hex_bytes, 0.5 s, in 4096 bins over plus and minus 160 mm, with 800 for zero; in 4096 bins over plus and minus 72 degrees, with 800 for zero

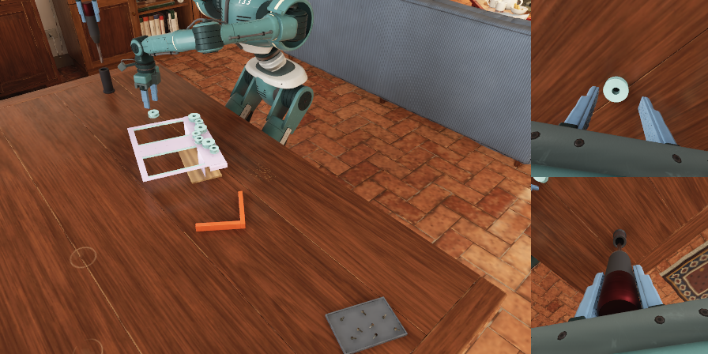R -637 496 1509, 0 100 0, -98 1 -19, 38. L -414 738 1328, -1 100 -5, 22 5 97, 56. Base. Camera 1554, 1 64 77, 100 -2 0

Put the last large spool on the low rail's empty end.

800800800800800800BF384C7288D87B77D82CE7E1800800800
